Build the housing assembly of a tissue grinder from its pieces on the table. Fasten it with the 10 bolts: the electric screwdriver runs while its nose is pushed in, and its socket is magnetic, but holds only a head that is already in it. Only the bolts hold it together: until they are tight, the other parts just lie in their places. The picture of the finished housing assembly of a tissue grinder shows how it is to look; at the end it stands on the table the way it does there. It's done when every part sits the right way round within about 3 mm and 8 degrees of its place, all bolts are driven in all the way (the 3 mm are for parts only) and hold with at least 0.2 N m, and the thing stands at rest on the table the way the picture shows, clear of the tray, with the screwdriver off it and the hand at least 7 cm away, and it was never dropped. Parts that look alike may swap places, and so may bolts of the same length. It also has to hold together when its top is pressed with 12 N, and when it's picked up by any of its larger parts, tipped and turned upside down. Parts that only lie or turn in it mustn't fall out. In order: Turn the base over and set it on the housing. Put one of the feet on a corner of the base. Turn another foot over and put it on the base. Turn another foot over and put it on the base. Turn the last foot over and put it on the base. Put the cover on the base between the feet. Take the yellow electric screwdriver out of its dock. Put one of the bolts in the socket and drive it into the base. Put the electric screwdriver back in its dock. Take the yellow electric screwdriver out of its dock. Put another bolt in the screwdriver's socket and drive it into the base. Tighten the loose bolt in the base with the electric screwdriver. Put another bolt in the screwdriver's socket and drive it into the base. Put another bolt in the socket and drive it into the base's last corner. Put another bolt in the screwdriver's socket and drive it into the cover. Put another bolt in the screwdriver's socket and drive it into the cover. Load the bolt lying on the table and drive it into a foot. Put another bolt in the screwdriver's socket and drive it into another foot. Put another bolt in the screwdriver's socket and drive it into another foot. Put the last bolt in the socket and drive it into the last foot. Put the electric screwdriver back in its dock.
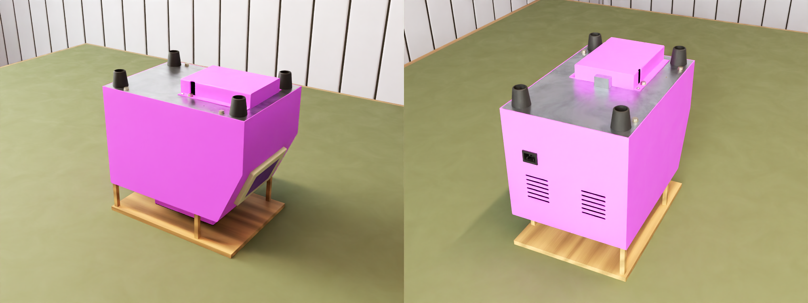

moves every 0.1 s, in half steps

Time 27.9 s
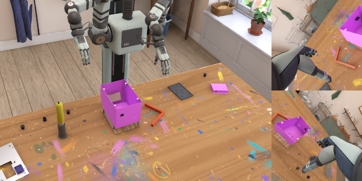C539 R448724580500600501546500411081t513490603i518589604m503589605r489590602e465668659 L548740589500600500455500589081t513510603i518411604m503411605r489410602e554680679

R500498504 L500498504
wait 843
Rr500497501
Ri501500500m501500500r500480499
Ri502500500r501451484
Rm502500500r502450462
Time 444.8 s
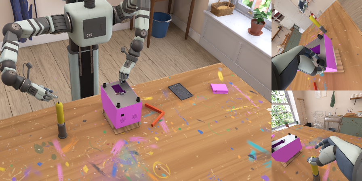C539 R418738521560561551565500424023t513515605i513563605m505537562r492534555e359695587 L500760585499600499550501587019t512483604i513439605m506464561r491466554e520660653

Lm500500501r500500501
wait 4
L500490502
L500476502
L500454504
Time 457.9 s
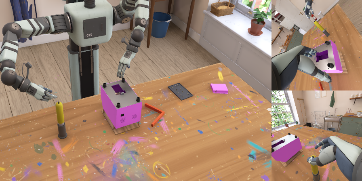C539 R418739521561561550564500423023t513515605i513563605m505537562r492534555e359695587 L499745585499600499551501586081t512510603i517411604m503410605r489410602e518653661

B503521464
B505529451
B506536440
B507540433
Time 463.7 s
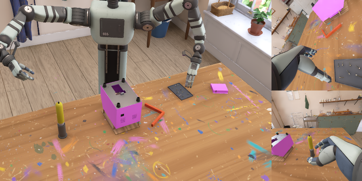C539 R385738554577561518523500403023t513515605i513563605m505537562r492534555e362696639 L600777613499600499530501595081t512510603i517411604m503410605r489410602e586670652

L592530532502484498500
L592530532500484500500
L592528532500484500500
L590526535500484498500
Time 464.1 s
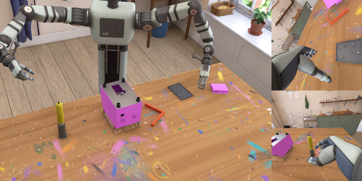C539 R385738554577561518523500403023t513515605i513563605m505537562r492534555e362695639 L620784620499600499519501598081t512510603i517411604m503410605r489410602e594680656

L590528535500484498500
L590528531500482500500
L590528533500482500500e527568527
L588528533500484498500
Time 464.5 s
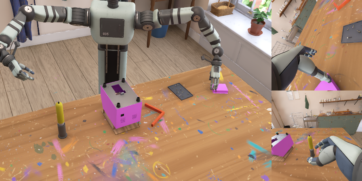C539 R385738554577562518523500403023t513515605i513563605m505537562r492534555e362696639 L639790627499600499506501600081t512510603i517411604m503410605r489410602e601694663

L580524530500486498500
L567518523500488498500
L546512517500492498500
L527506511
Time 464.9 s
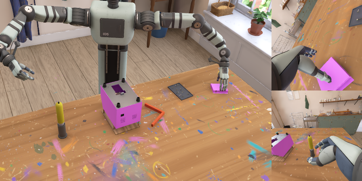C539 R385738554577562518523500403023t513515605i513563605m505537562r492534555e362696639 L653794632500600500498500600081t512510603i517411604m503410605r489410602e605707670

L513502507500498500500
L502500504500498500500
hold
hold
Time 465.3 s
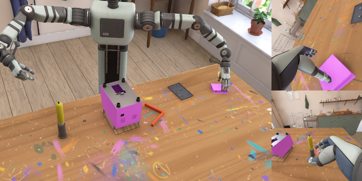C539 R385738554577562518523500403023t513515605i513563605m505537562r492534555e362696639 L656795632500600500497500600081t512510603i517411604m503410605r489410602e605709671

hold
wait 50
L498500504
L499504510
L500512518
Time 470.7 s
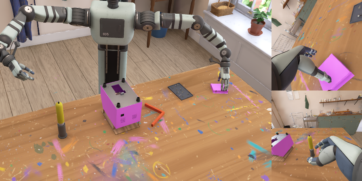C539 R385738554577562518523500403023t513515605i513563605m505537562r492534555e362696639 L656796634500600500497500600081t512510603i517411604m503410605r489410602e605709672

L501522526498498500500
L501526530
L501526524500498500500
L500526516500498500500
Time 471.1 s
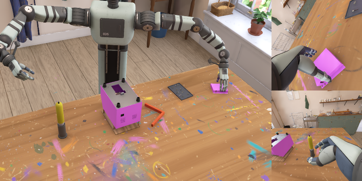C539 R385738554577562518523500403023t513515605i513563605m505537562r492534555e362696639 L656802639500600499495501600081t512510603i517411604m503410605r489410602e605715675

L497526508
L498520504
L500512502
L500508502
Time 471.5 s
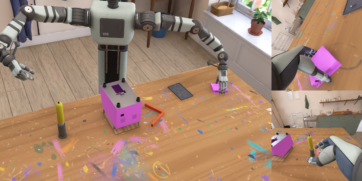C539 R385738554577562518523500403023t513515605i513563605m505537562r492534555e362696639 L656806639500600499495501600081t512510603i517411604m503410605r489410602e605719676

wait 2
Lt500499500i500501500m500502500r500501500
Lt500496501i500505501m500505500r500505500
Lt500493501i500508501m500508500r500508500
Lt500492501m500510500r500509500
